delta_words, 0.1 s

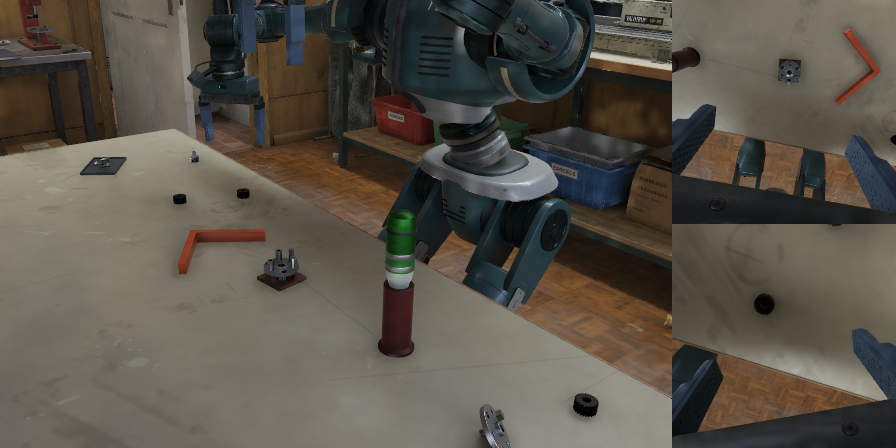R -205 380 1330, 5 100 -1, -92 5 39, 110. L -87 140 914, 1 100 0, -58 0 81, 110. Base. Camera 499, 0 40 92, 100 0 0

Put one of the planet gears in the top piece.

R right 7 down 6 near 12 cw 7 tipleft 1 L right 0 B500500500
